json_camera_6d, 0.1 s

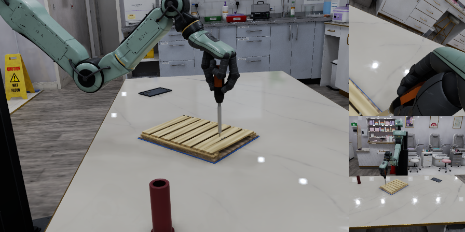R 133 -89 1015, 6 95 31, 87 11 -48, 19, tips 20 35 148, 31 71 150, 8 75 150, -13 52 68. Base. Camera 445, -5 -95 -32
{"arm": {"position": [0.133, -0.089, 1.015], "rotation": [0.484, -0.302, 0.822, 0.873, 0.106, -0.475], "gripper": 0.019, "thumb": [0.020, 0.035, 0.148], "index": [0.031, 0.071, 0.150], "middle": [0.008, 0.075, 0.150], "ring": [-0.013, 0.052, 0.068]}, "base": [0.000, 0.000, 0.000]}

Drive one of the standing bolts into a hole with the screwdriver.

{"arm": {"position": [0.133, -0.090, 1.014], "rotation": [0.484, -0.302, 0.822, 0.873, 0.106, -0.475], "gripper": 0.004, "thumb": [0.025, 0.075, 0.132], "index": [0.027, 0.051, 0.141], "middle": [0.007, 0.057, 0.141], "ring": [-0.013, 0.052, 0.068]}, "base": [0.000, 0.000, 0.000]}
